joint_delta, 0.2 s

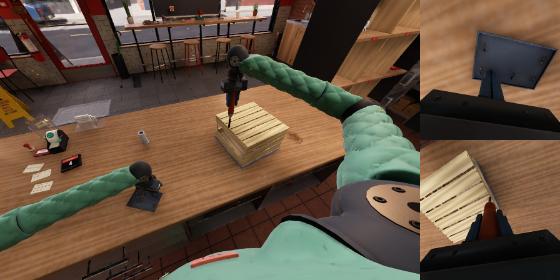R joints 62 60 -54 113 -99 105 -127, 703 -369 1108, 0 0 -100, 10 100 0, 30. L joints 51 44 -84 120 54 -85 42, 551 115 776, 0 0 -100, 56 83 0, 2. Torso joints 764. Base. Head -21 46. Camera 137 -31 1524, 64 -25 -72, -36 -93 0

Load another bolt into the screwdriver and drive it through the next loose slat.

R503501502502503503501490 L505492512502514490519499
